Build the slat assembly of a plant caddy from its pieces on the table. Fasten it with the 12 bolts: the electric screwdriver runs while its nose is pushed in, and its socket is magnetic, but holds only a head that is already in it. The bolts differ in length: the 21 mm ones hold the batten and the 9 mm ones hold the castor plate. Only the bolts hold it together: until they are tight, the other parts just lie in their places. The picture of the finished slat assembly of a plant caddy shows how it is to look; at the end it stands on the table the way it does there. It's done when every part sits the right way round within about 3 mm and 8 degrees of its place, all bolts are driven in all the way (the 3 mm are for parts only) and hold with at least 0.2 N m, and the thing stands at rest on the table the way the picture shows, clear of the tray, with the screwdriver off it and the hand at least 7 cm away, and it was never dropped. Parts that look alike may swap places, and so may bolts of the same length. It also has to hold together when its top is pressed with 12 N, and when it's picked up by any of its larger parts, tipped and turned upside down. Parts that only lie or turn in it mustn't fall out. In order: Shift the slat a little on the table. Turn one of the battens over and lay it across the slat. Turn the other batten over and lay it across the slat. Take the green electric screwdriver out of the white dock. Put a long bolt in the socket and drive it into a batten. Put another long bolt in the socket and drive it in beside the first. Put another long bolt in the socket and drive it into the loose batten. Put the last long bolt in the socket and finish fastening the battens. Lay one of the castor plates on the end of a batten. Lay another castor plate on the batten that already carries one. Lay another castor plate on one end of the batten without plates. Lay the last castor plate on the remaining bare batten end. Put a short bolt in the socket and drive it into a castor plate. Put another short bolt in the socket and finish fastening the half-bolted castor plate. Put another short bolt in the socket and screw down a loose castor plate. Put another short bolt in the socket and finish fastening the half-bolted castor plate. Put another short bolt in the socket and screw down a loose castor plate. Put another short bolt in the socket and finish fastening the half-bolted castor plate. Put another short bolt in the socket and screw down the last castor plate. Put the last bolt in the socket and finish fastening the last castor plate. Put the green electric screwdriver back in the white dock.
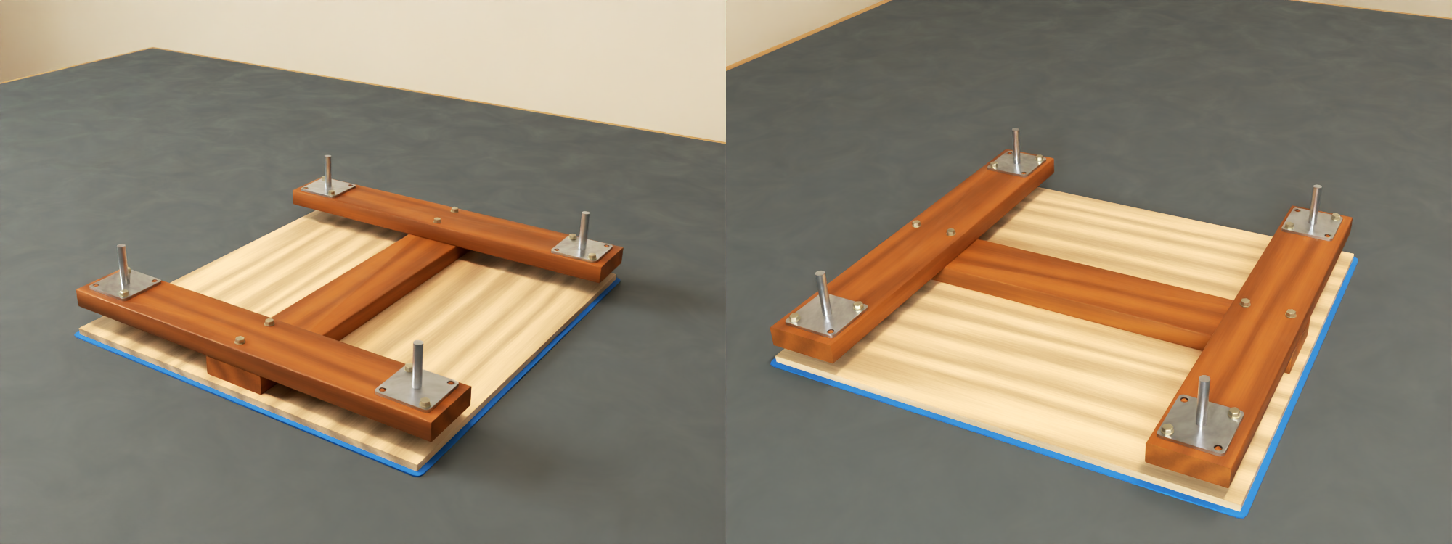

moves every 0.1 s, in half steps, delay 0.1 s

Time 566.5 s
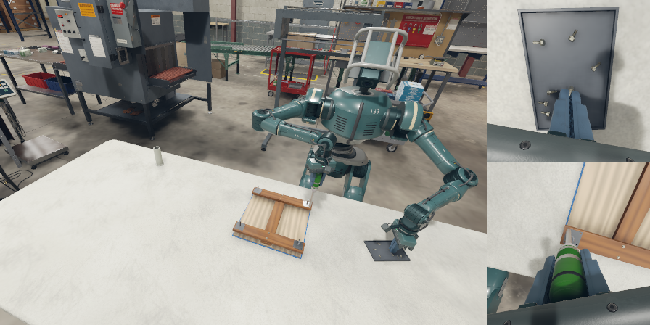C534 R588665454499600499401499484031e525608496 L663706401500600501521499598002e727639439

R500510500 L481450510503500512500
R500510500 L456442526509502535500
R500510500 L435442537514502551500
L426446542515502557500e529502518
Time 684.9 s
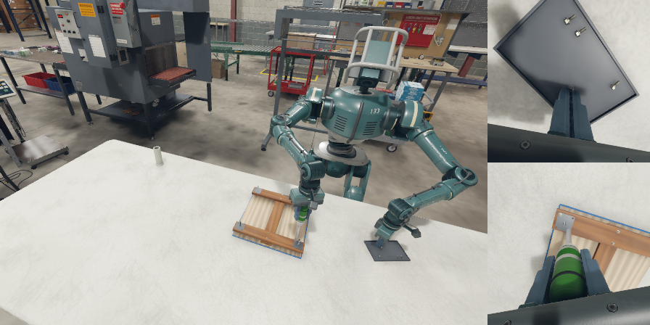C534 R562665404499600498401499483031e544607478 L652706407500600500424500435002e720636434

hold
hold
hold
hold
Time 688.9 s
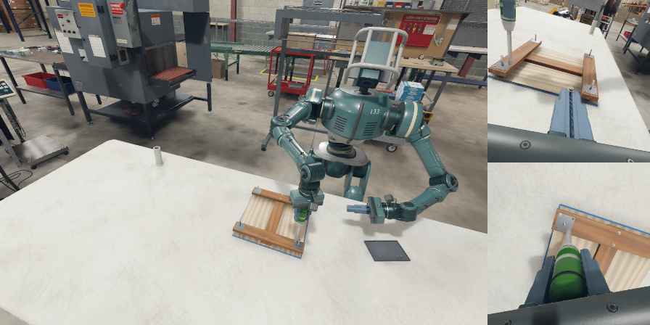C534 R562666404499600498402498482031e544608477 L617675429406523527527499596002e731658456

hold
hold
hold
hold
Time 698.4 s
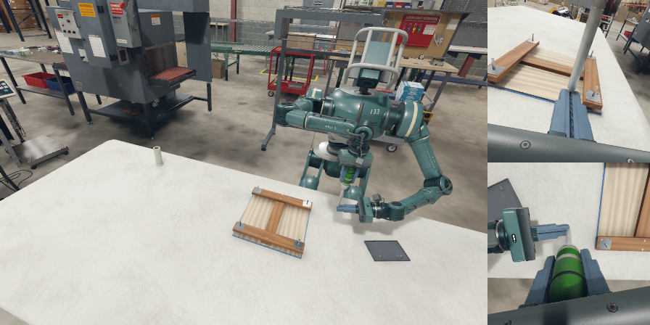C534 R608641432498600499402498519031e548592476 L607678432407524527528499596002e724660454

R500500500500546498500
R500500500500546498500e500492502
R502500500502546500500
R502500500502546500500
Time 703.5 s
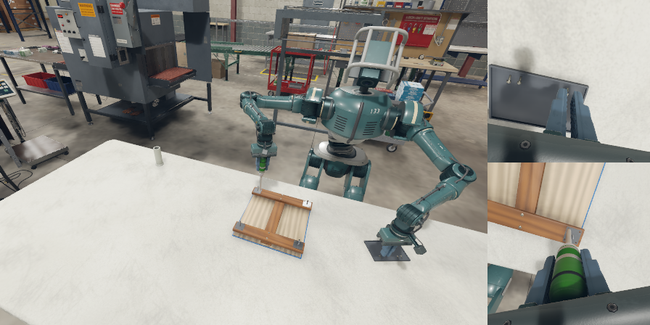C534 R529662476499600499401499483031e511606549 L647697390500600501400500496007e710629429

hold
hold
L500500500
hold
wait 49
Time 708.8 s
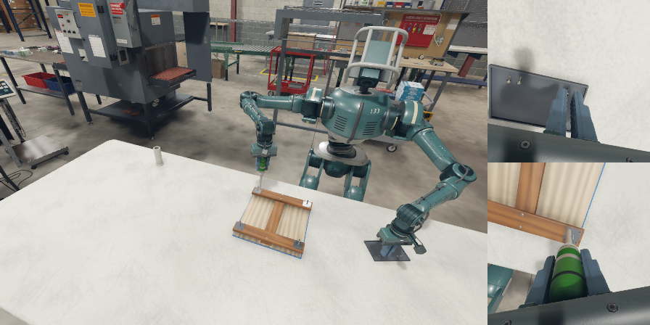C534 R529662476499600499401499483031e511606549 L647697390500600501400500496007e710629429

hold
L500506504500500500503
L499518510
L499528516
L499530516
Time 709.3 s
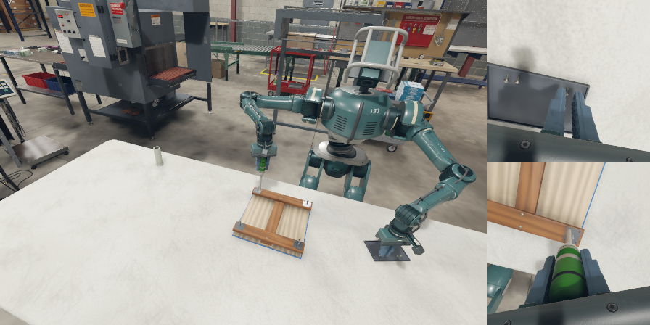C534 R529662476499600499401499483031e511606549 L647702393500600501400500496010e710630430

L499524512
L499518506500498500500
L500514502
L500514500
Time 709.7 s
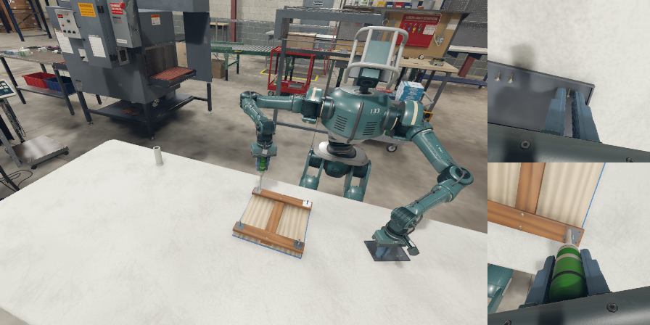C534 R529662476499600499401499483031e511606549 L647705394500600501400500495010e710633430

L500510500
hold
L500502500500500500490
hold
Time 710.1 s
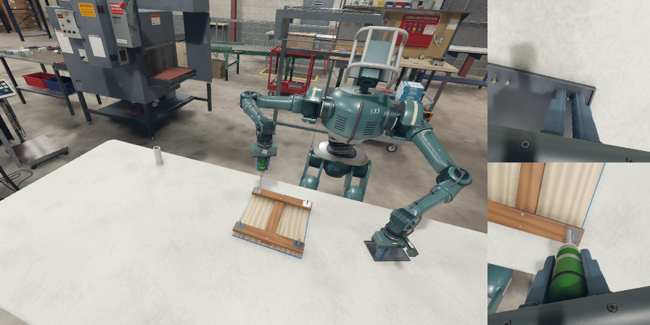C534 R529662476499600499401499483031e511606549 L647706394500600501400500495007e710633430

hold
hold
hold
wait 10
L500494502
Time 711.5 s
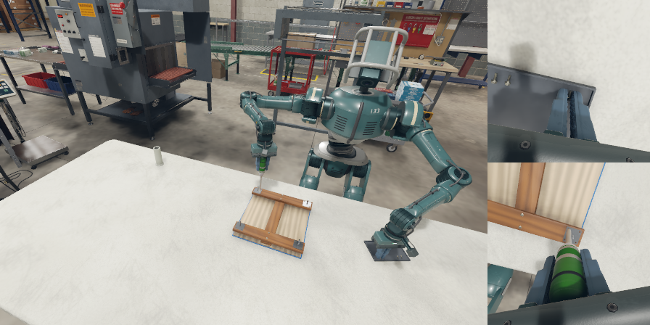C534 R529662476499600499401499483031e511606549 L647706394500600501400500495006e710633430

L502486502
L505484506
L509490515
L509500515
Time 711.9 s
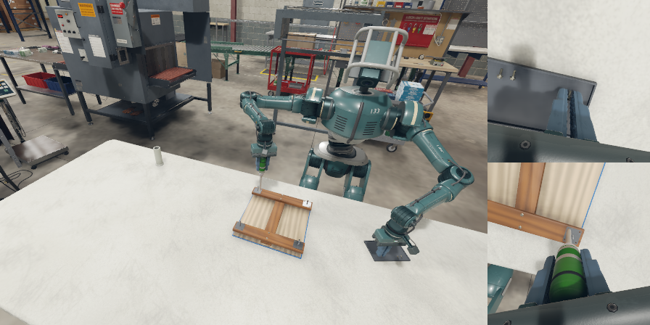C534 R529662476499600499401499483031e511606549 L648704396500600500400500495006e712632431

L505508510
L502512504
L502514500
L500510500
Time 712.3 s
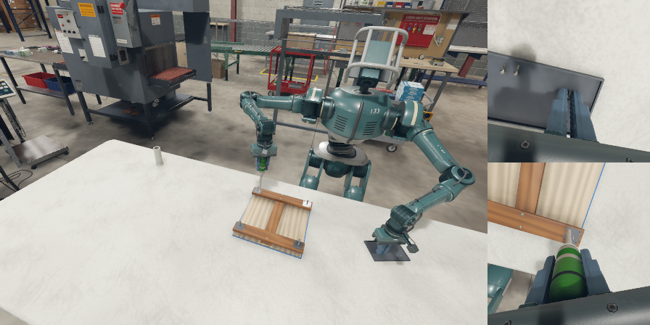C534 R529662476499600499401499483031e511606549 L649706397500600501400500495006e713633431

L500504500500500500515
L500502500500500502504
hold
hold
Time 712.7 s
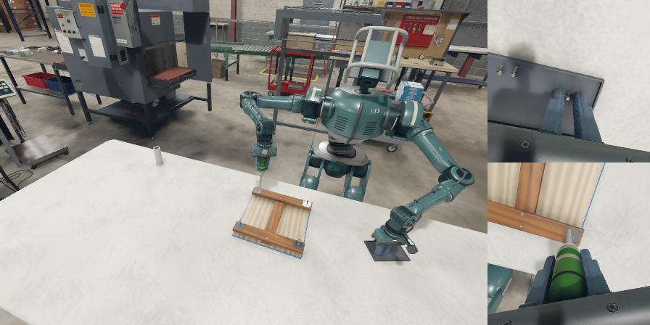C534 R529662476499600499401499483031e511606549 L649706397499600501400499495010e713633431

hold
hold
L500500500
L500490500
L498478498500500500503
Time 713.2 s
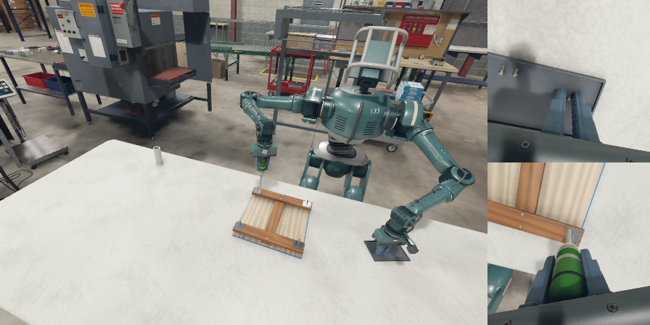C534 R529662476499600499401499483031e511606549 L649706397499600501400499495010e713633431

L499472492e501482492
L501472488
L501472486500500500496
R500498500 L501474486
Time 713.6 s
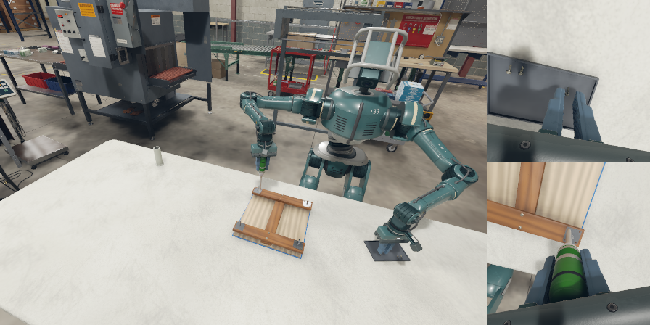C534 R529662476499600499401499483031e511606549 L649699395499600500400499495010e714630430

L501484490
hold
hold
hold
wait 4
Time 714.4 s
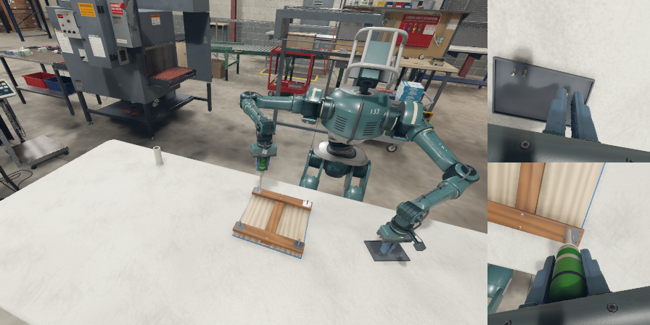C534 R529662476499600499401499483031e511606549 L649697394499600501400499495008e713629430

hold
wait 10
R500500500 L500506500
R500506498 L500520500500498500500
R502510498 L502530502500496500500
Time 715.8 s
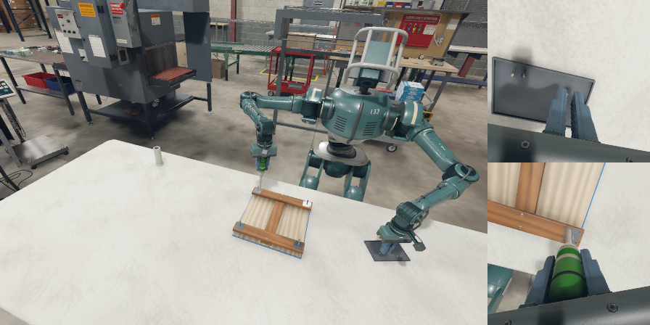C534 R529662476499600499401499483031e511606549 L649699394499600501400499494008e713630430

R502510500 L502528502
R500504500 L500520500500498500500
L500516500
L500514500
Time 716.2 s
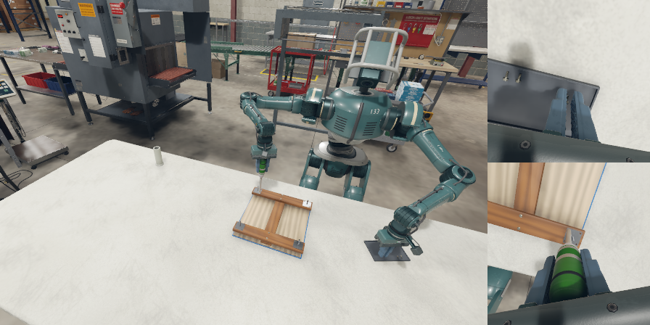C534 R529664476499600499401499483031e511606549 L649704394499600501400499492008e712632430

L500512500
L500510500
R500500500
hold
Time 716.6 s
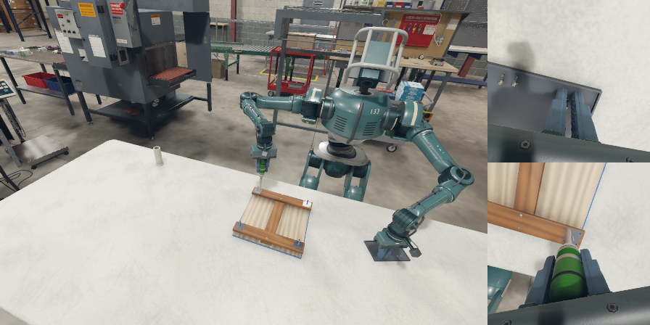C534 R529664476499600499401499483031e511606549 L649706394499600501400499492008e712633431

hold
hold
hold
hold
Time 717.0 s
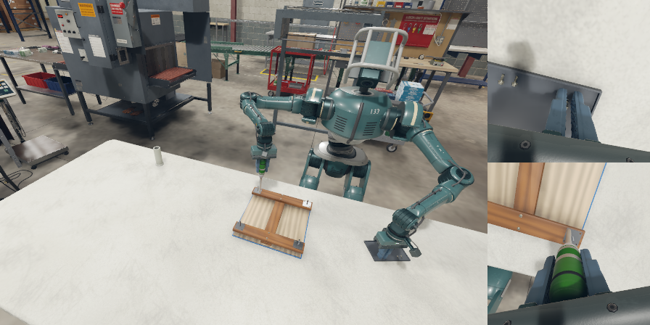C534 R529664476499600499401499483031e511606549 L649706394499600501400499492008e712633431

hold
hold
hold
L500502500500500500492
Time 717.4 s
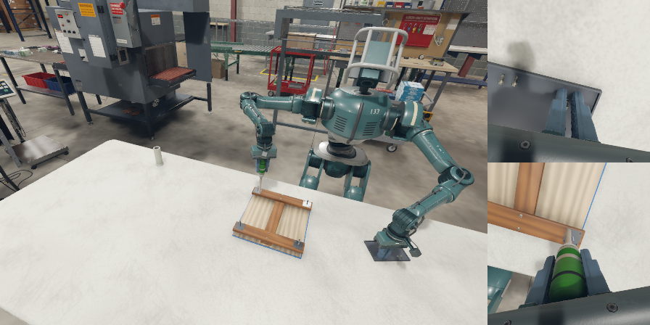C534 R529664476499600499401499483031e511606549 L649706394499600501400499492008e712633431

R500500500
R500504500
hold
hold
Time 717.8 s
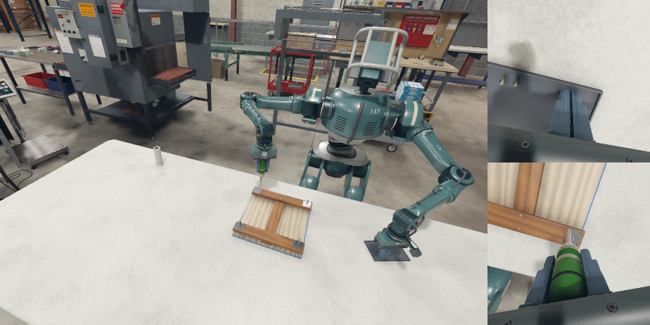C534 R529664476499600499401499483031e511606549 L649706394500600500400500492001e712633431

hold
hold
hold
hold
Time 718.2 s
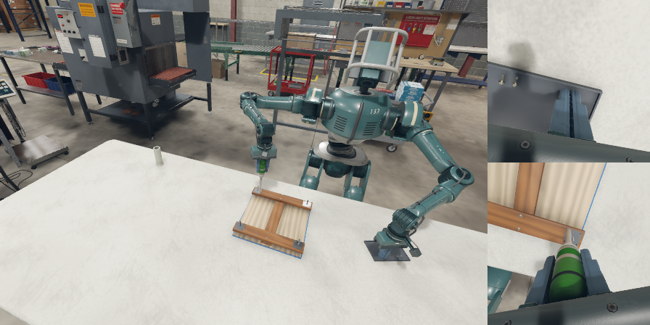C534 R529664476499600499401499483031e511606549 L649706394500600500400500492002e712633431

hold
hold
R500504500
hold
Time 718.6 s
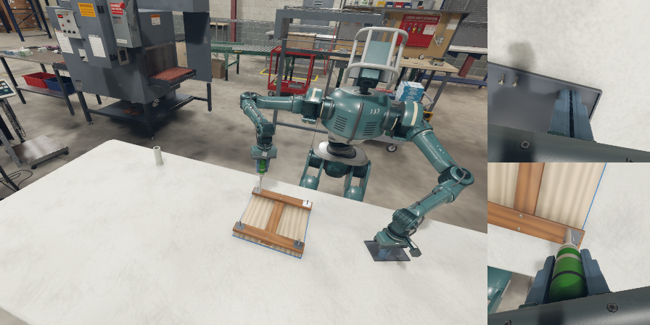C534 R529664476499600499401499483031e511606549 L649706394499600500400500492002e712633431

hold
hold
hold
hold
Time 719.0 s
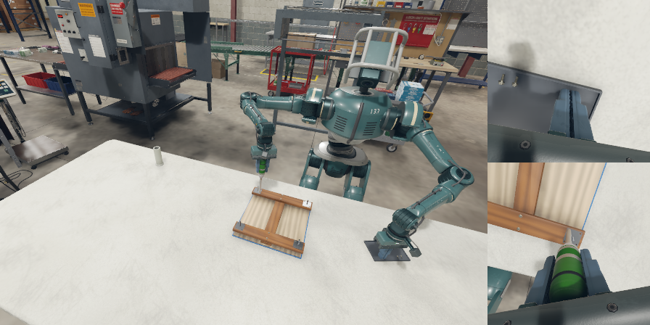C534 R529664476499600499401499483031e511606549 L649706394499600500400499492002e712633431

hold
hold
hold
hold
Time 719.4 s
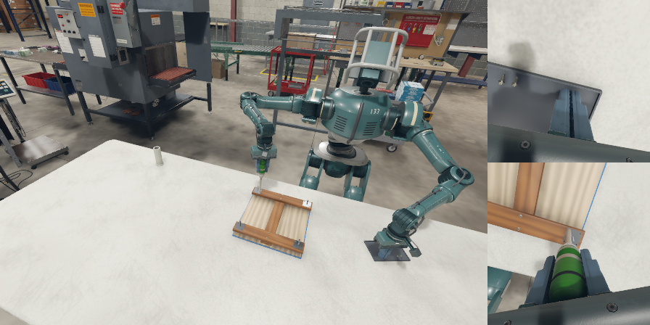C534 R529664476499600499401499483031e511606549 L649706394499600500400499492002e712633431

hold
hold
hold
hold
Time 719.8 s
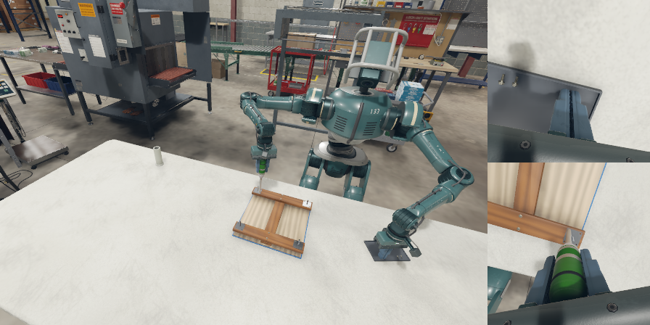C534 R529664476499600499401499483031e511606549 L649706394499600500400499492002e712633431

hold
hold
hold
hold
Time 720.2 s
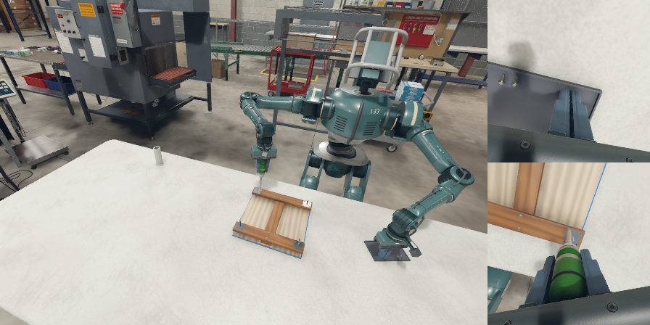C534 R529664476499600499401499483031e511606549 L649706394499600500400499492002e712633431

hold
hold
hold
hold
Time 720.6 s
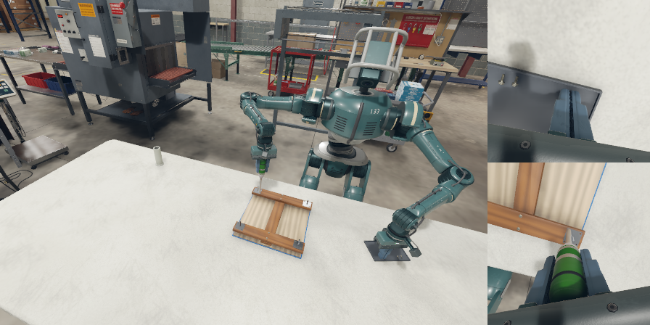C534 R529664476499600499401499483031e511606549 L649706394499600500400499492002e712633431

hold
hold
hold
hold
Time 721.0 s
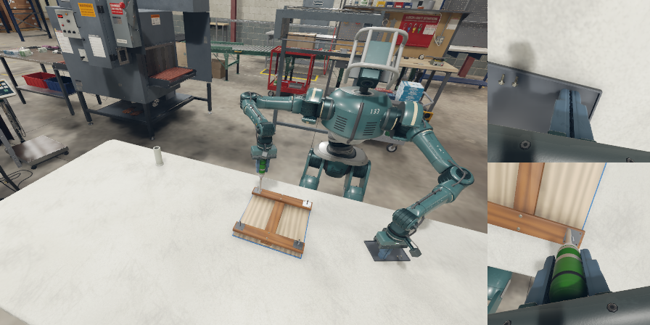C534 R529664476499600499401499483031e511606549 L649706394499600500400499492002e712633431

hold
hold
hold
hold
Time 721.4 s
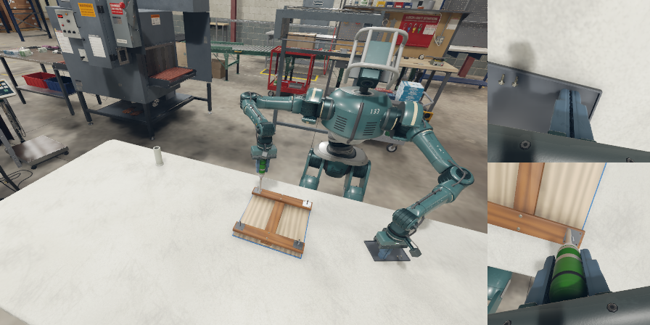C534 R529664476499600499401499483031e511606549 L649706394499600500400499492002e712633431

hold
hold
hold
hold
